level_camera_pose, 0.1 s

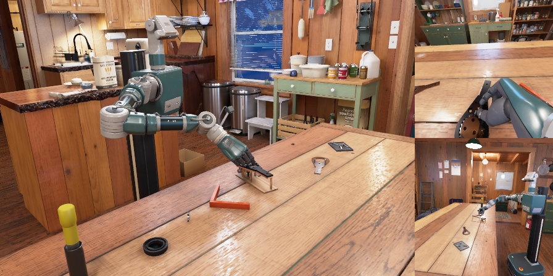R 141 473 1173, 54 79 31, 46 3 -89, 2, tips 13 34 124, 17 58 125, 7 45 63, -10 43 56, -22 42 51. Base. Camera 558, -1 30 95, 100 4 0
R535618543554579531546503411002t500500500i500500500m500500500r500500500l500500500 B500500500

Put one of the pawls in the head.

R534619543554578531547503412000t503515495i502485494l501500500
